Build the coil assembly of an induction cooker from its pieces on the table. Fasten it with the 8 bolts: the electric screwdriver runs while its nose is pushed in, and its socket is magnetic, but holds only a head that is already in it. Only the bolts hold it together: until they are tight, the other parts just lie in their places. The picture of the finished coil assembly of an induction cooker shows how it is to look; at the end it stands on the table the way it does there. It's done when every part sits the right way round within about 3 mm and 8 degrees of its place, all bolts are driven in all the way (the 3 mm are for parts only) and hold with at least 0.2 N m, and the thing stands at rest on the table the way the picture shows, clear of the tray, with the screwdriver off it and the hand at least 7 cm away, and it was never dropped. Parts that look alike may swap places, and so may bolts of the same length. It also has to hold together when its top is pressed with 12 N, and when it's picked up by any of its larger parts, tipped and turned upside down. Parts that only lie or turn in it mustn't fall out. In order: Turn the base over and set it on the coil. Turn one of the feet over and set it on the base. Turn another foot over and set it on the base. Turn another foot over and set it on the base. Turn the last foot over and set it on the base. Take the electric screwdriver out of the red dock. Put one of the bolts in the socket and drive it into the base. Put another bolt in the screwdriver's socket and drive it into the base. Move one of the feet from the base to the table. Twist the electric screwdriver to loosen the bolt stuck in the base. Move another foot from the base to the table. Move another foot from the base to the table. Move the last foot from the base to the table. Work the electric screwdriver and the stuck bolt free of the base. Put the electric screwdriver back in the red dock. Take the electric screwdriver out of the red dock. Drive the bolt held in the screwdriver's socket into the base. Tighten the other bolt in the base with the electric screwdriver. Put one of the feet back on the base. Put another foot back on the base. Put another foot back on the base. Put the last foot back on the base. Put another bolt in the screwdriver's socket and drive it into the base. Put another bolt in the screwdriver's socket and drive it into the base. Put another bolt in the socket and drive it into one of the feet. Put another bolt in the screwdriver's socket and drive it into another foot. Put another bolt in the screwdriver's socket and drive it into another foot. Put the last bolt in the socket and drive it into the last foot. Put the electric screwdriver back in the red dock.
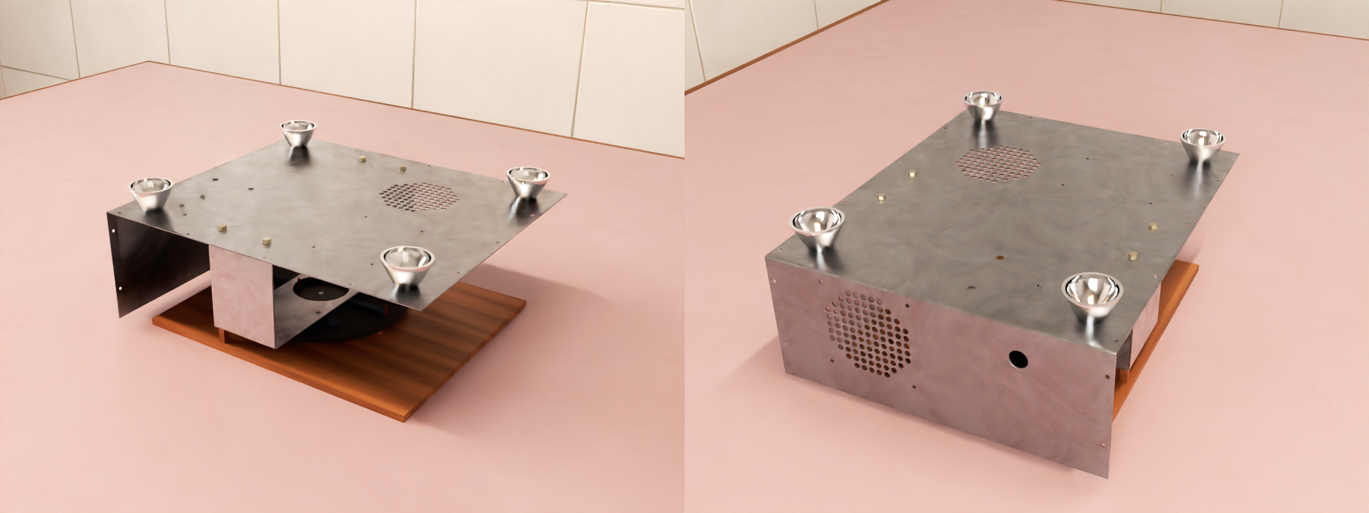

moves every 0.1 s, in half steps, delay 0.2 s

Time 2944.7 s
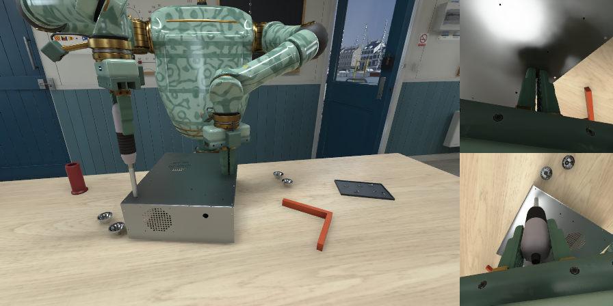C521 R450528353498600501435498576031e393465395 L499565380500600500589500546005e557482414

hold
hold
hold
hold
hold
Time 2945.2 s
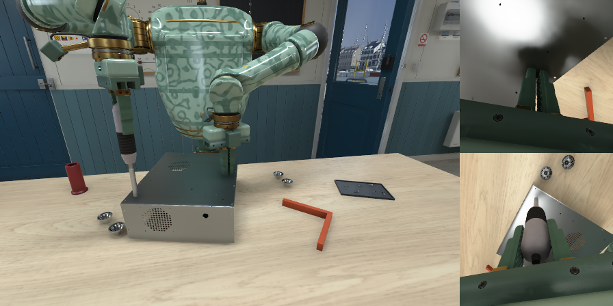C521 R450528353498600501435498576031e393465395 L499565380500600500589500546005e556482414

hold
hold
hold
hold
hold
